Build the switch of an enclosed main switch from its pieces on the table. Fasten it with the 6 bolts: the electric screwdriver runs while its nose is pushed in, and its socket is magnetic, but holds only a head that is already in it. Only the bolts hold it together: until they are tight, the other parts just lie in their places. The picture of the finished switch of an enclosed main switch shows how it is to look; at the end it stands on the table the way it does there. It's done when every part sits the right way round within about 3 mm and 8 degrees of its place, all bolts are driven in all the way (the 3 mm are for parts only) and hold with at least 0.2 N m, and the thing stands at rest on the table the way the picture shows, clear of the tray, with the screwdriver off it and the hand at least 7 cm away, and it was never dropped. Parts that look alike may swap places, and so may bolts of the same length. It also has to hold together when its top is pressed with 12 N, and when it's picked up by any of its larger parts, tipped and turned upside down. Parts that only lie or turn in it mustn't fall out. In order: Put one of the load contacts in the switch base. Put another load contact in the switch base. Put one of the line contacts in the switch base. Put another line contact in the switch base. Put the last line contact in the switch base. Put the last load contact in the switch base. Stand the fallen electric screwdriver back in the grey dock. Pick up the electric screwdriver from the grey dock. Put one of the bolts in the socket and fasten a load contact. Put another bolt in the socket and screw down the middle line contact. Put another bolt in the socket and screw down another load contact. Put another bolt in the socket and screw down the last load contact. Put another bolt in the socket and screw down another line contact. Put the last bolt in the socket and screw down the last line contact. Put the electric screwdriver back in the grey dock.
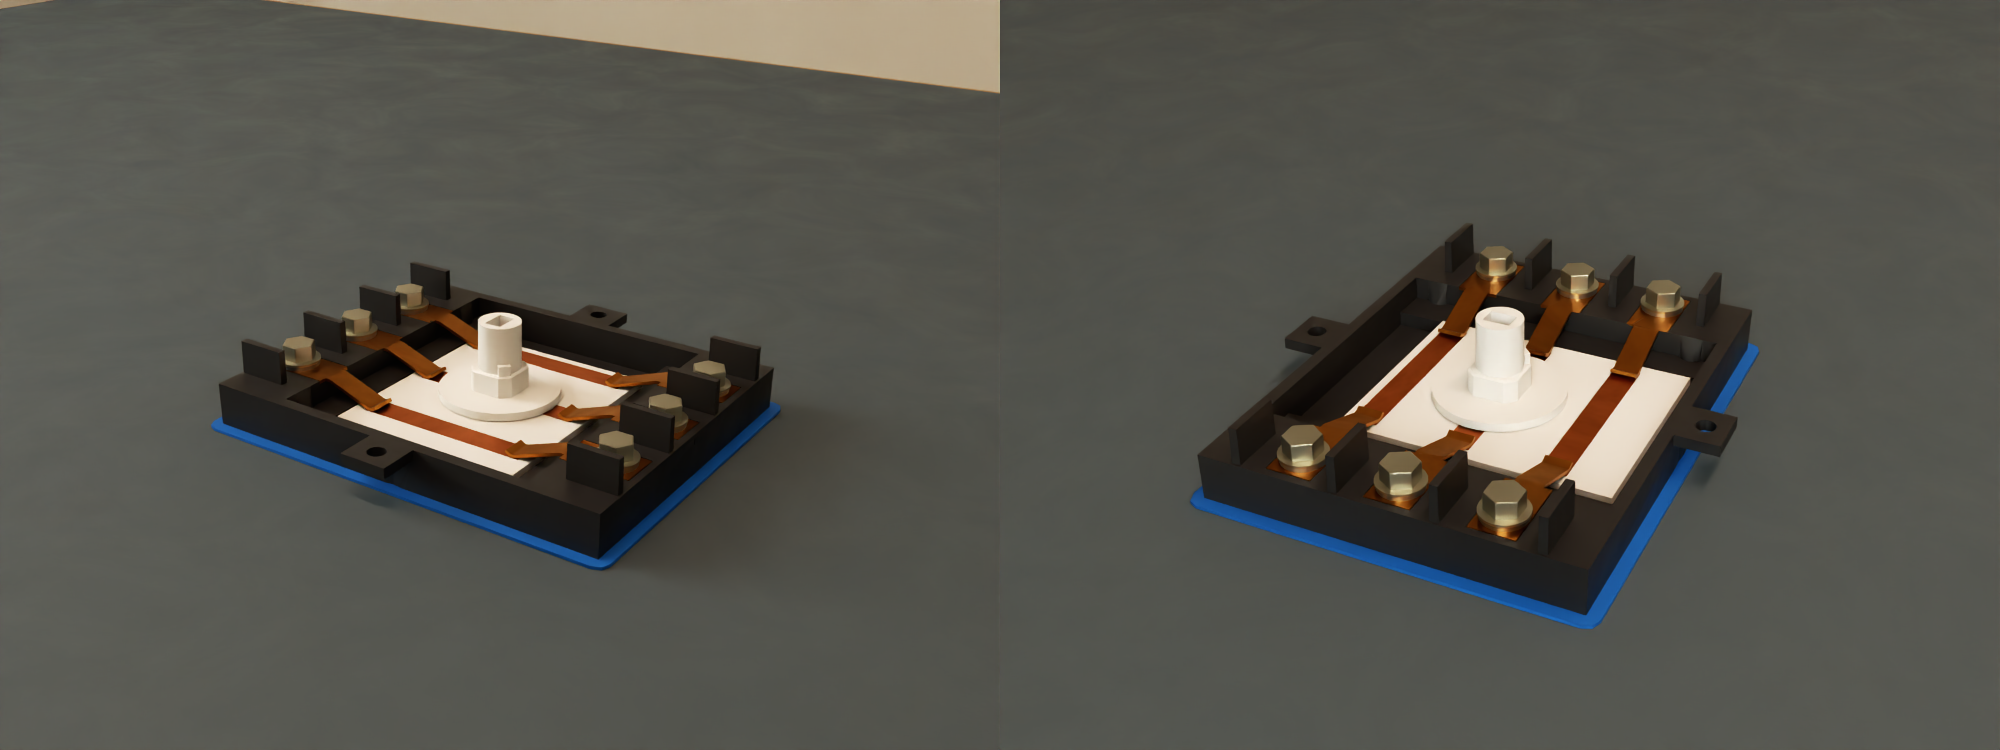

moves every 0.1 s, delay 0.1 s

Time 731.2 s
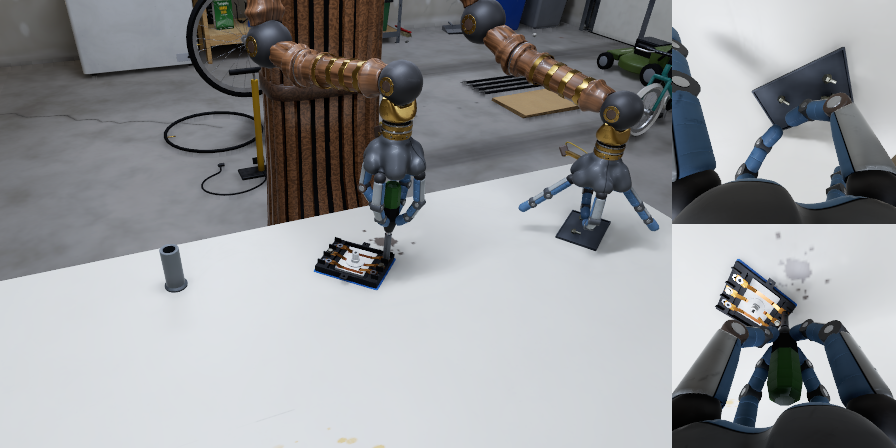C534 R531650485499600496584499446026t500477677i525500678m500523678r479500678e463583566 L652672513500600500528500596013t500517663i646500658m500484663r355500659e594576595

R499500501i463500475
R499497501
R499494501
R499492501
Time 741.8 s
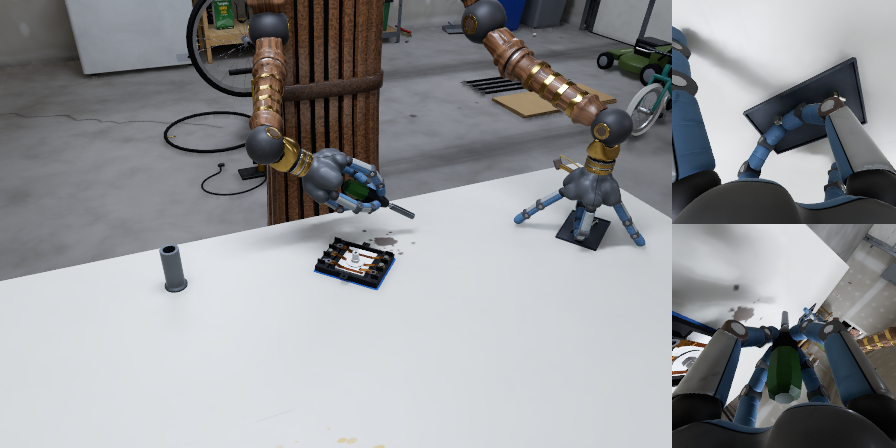C534 R524657514584553513555417486026t500477678i525499678m501523678r479500678e459584603 L651683516500600500532500595000t500509663i639500663m500491662r362500664e595576595

Lt500495497i492500506m500508496r504500503
Lt500494496i492500505m500509494r505500503
L499499501i492500505r505500503
L499497501i492500505m500509493r506500504
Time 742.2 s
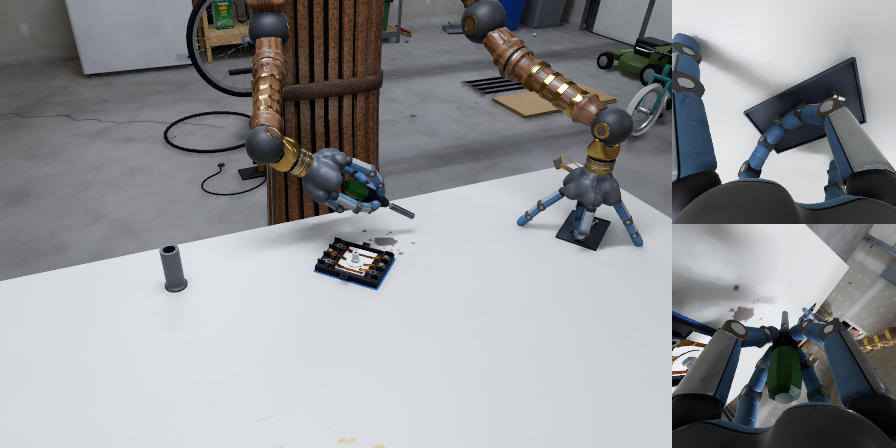C534 R524657514584553513554417486026t500477678i525499678m501523678r479500678e459584603 L651683516500600500532500595000t500509663i631500669m500491663r367500668e594576595

Rr536499475 L499493501i492500505r508500505
L499486501i492500505r508500505
L499480501i493500504r507500504
L499481500r506500503
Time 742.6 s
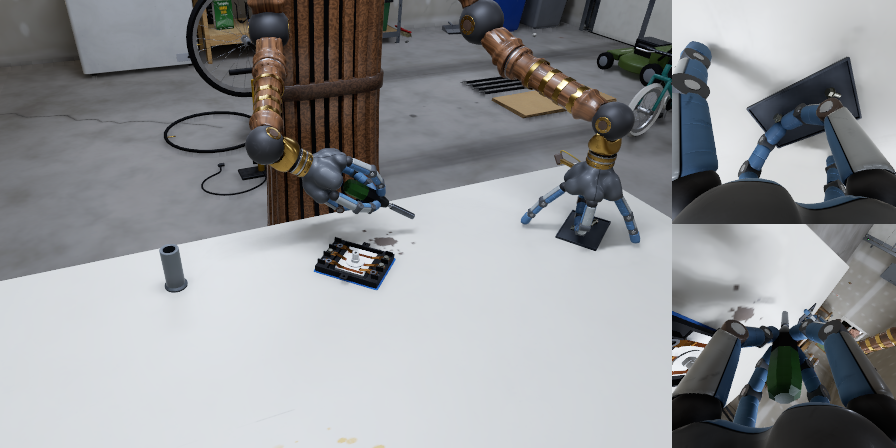C534 R524657514584553513555417486026t500477678i525499678m501523678r479500678e459584603 L651677516500600500532500595000t500509663i622500675m500491663r375500673e593577597

L500486500r505500502
L500493501i498500501r504500502
Lr504500502
L499499500r505500502
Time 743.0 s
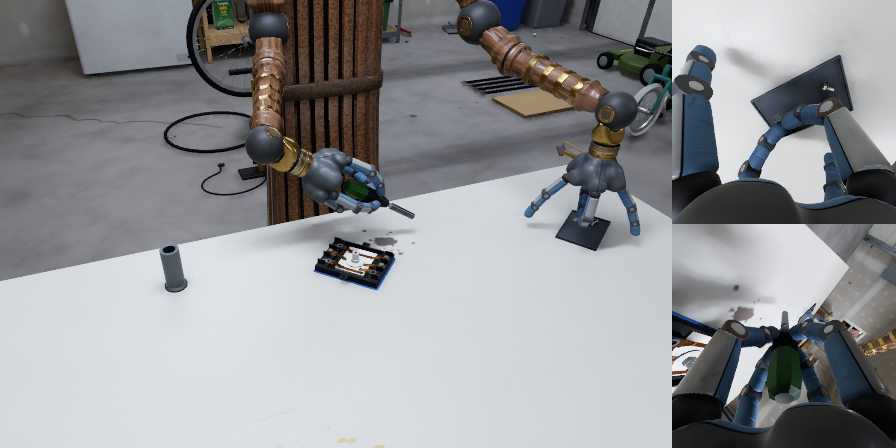C534 R524657514584553513554417486026t500477678i525499678m501523678r479500678e459584603 L651674516500600500532500595000t500509663i619500676m500491663r381500676e592577598

Li499500500r503500501
Rm499465477 Lr502500501
Li499500500
Li498500501
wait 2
Li499500500
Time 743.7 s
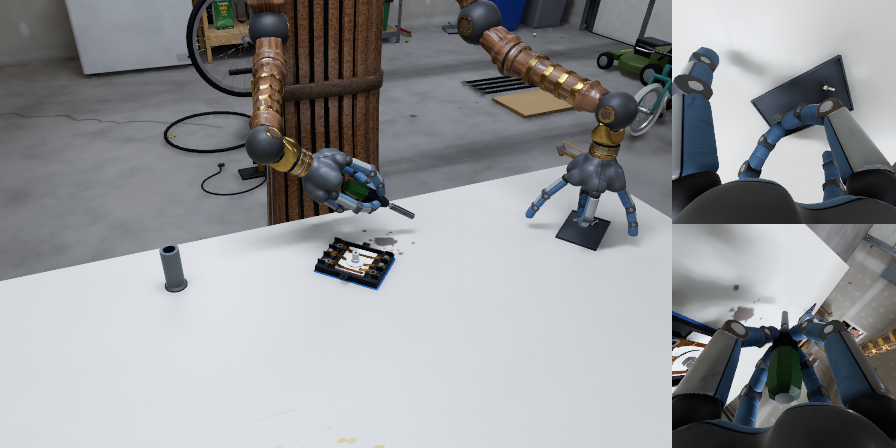C534 R524657514584553513555417486026t500477678i525499678m501523678r479500678e459584603 L651674516500600500532500595000t500509663i616500677m500491663r384500677e592577598

hold
hold
Lt500494495
hold
Lm500509494
hold
Ri462500474
hold
Rm500465477
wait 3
L498499501
L492499504500498500500
L483499507500495500500
L469500510500491500500
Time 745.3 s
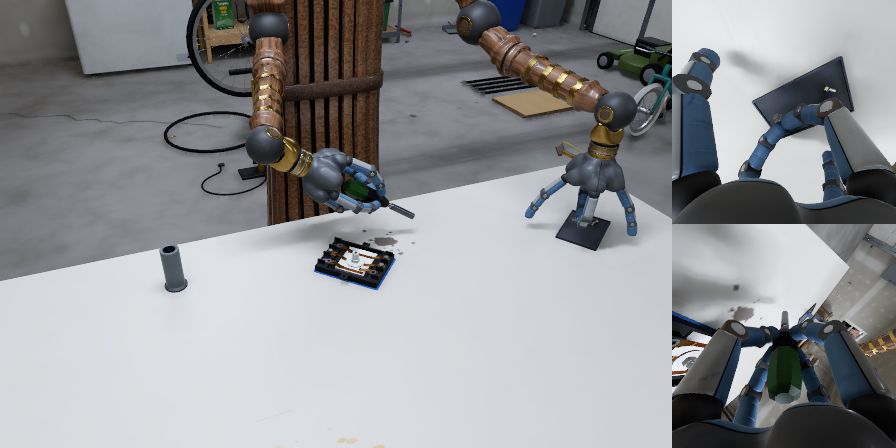C534 R524657514584553513555417486026t500477678i525499678m501523678r479500678e459584603 L649674517500600500530500595000t500509663i616500677m500491663r384500677e590579600

R498499500 L458501512500488500500
L453502513500486499500
L452502514500486500500
Rr536498475 L451501515500486501500
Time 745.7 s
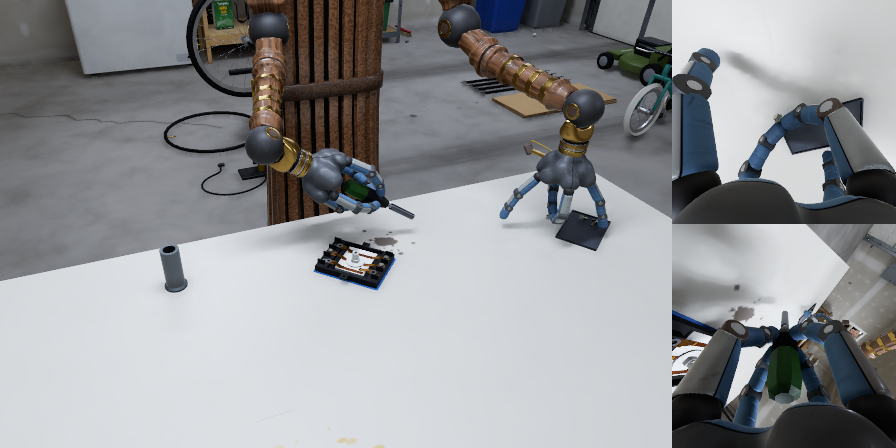C534 R524657514584553513554417486026t500477678i525499678m501523678r479500678e459584603 L630675521501600500511500599000t500509663i616500677m500491663r384500677e578583612

L452501515501485500500
L453502514501486500500
L456503512500487501500
L466507509500490501500
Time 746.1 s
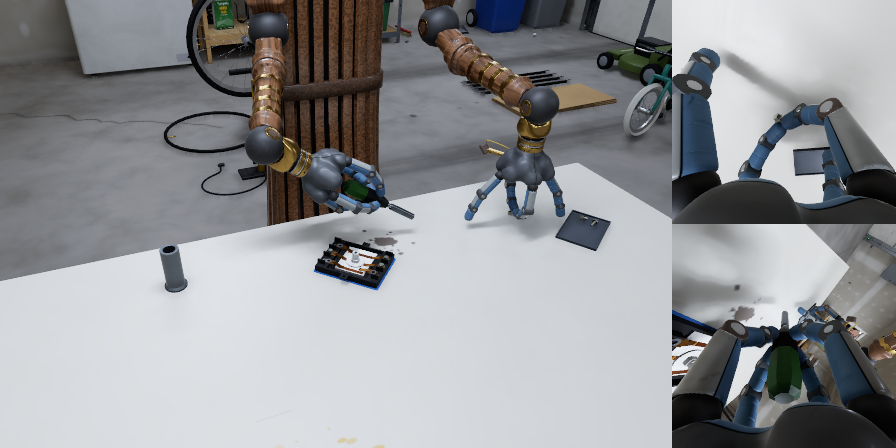C534 R524657514584553513554417486026t500477678i525499678m501523678r479500678e459584602 L609675527501600500489500599000t500509663i616500677m500491663r384500677e569585623

L478511506500494501500
L489512503
L497511502
L501507501499500500500
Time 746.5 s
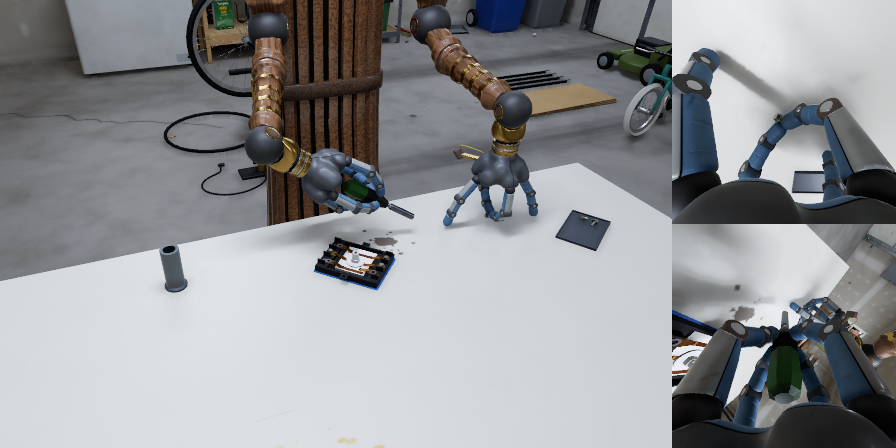C534 R524657514584553513554417486026t500477678i525499678m501523678r479500678e459584602 L601680529500600501481499598000t500509663i616500677m500491663r384500677e567585625

L501504502t500495496m500507495
L500504502500500500500t500498499m500502499
Lt500501500m500499500
L500504502t500502500
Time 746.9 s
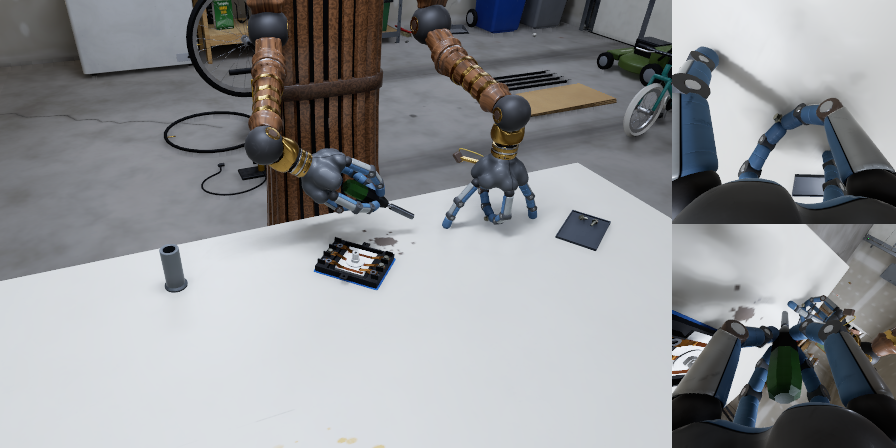C534 R524657514584553513554417486026t500477678i525499678m501523678r479500678e459584602 L601681529500600500480500598000t500509663i617500676m500491663r384500677e567585625

Lt500502500m500498500
Rt501528482 L500504502t500503500m500497500
R500498501 Lt500502500
Lt500501500i498499501
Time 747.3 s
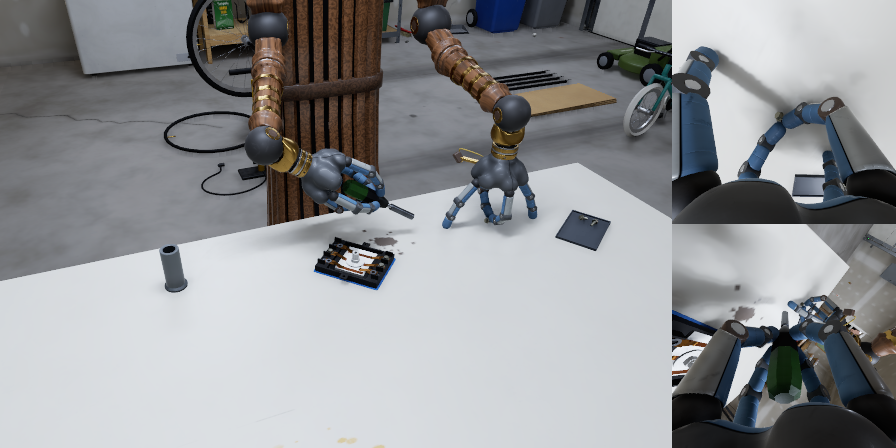C534 R524657514584553513554417486026t500477678i525499678m501523678r479500678e459584602 L601681529500600500480500598003t500512663i617500676m500489663r384501677e567585625

Lt500502500m500498500
Li497499501m500498500
Rr536499475
Li497499502
Lt500502500i501499500m500497500r495499498
Li515499492r488499494
Li517499490m500498500r477499486
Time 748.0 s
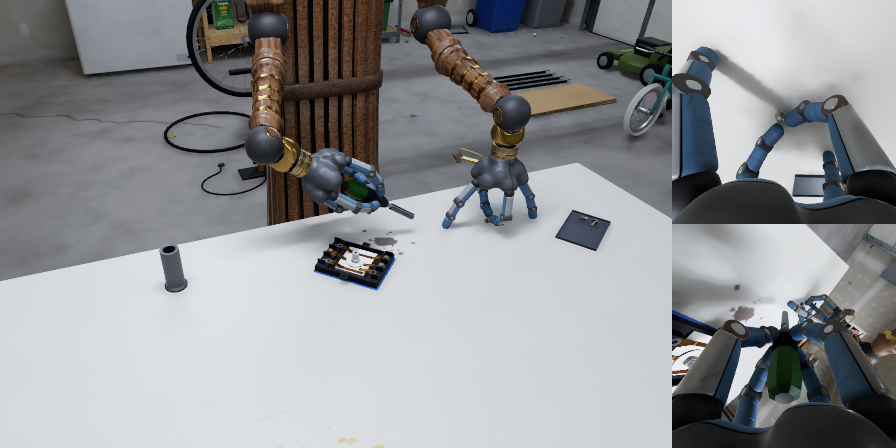C534 R524657514584553513554417486026t500477678i525499678m501523678r479500678e459584602 L601681529500600500480500598011t500515663i618500676m500485663r382500676e567585625

L499504502i520499488r477499485
Lt500502500i524500482m500498500r481500486
L500498501i515500489r487500489
L500496501i508500494r493500494
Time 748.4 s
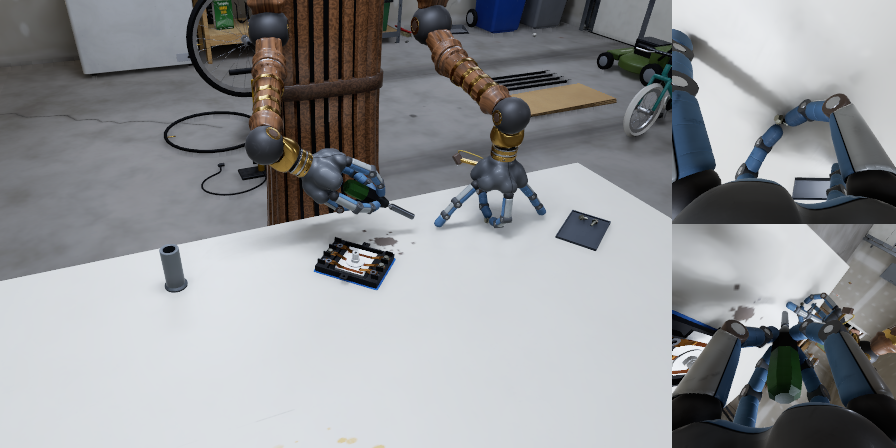C534 R524657514584553513554417486026t500477678i525499678m501523678r479500678e459584603 L601682530500600500480500598014t500517663i646500658m500483663r356500660e567585625

L500492501t500502500m500498500r498500498
L500488501500498500500m500498500
L502487502500492500500t500504500m500496500
R501499501 L505488503500485500500t500502500m500498500
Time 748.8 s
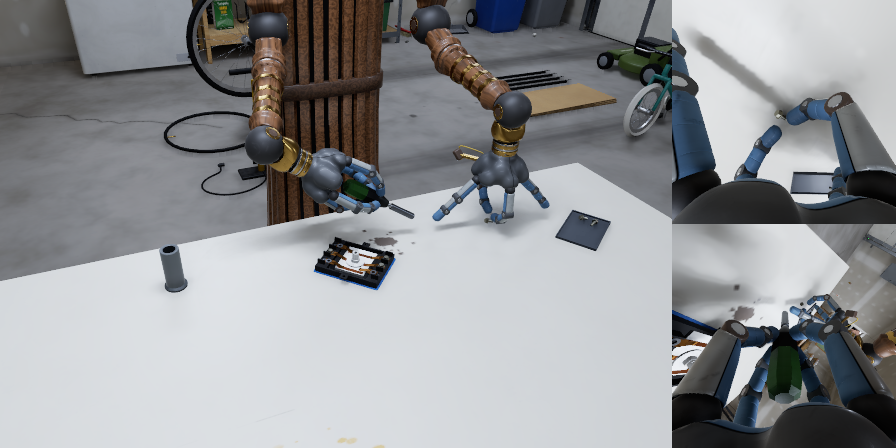C534 R524656514584553513554417486026t500477678i525499678m501523678r479500678e459584603 L601678530500600500475500597019t500519663i646500657m500481663r355500658e567585626

R507499502m499465477 L508491504500475500500t500507500m500493500
R514500504 L511494504500467500500t500502500m500498500
R523501506 L513497505500462500500t500507500m500493500
R531502507 L513497505500460500500t500502500m500498500
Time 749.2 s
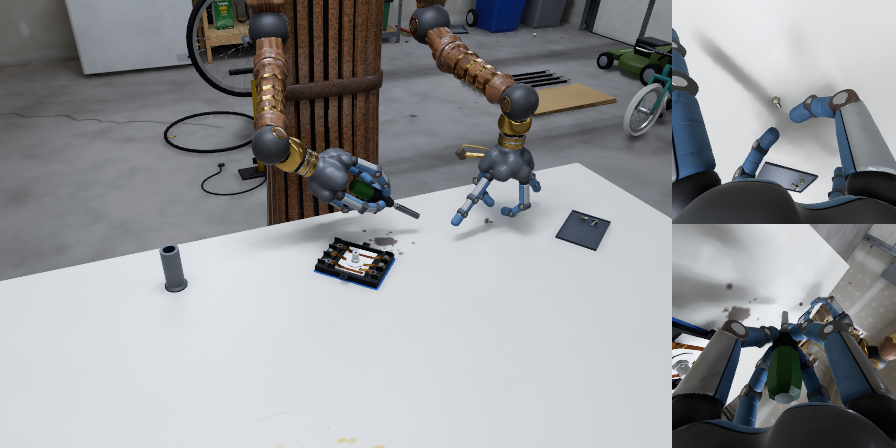C534 R530657515584553513554417486026t500477678i525499678m500523678r479500678e459584603 L606675531500600500433500574028t500524663i646500657m500476663r355500658e567585626

R535502508 L512497505500460500500t500507500m500493500
R536501509 L512497505500461500500t500501499m500498500
R536501509 L512497505500461500500t500506499m500493500
R535501508 L512496505500462500500t500501500m500498500
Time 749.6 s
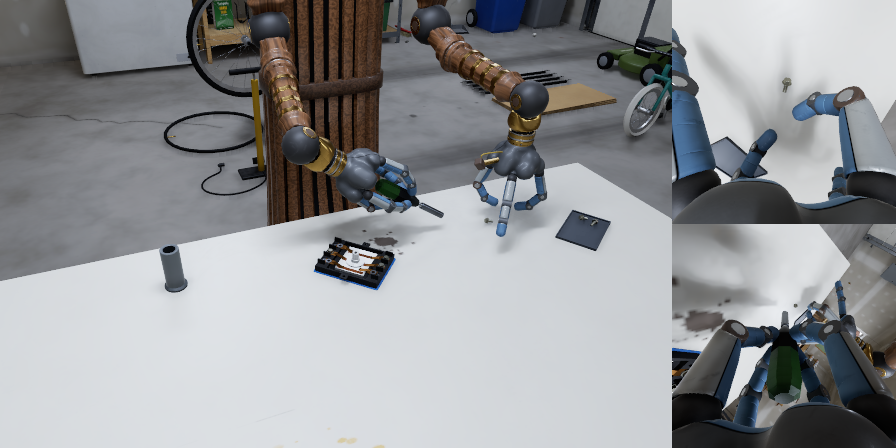C534 R547659518584553513555417486026t500477678i525499678m500523678r479500678e459584602 L612674533500600500402500521038t500529663i646499657m500471663r355500658e567585626

R535501508e504500496 L510496505500468500500t500506502m500493503
R535501508 L507497504500475500500t500508508m500489510
R531500507 L504498503500485500500t500513514m500487514
R525500506 L502499501500494500500
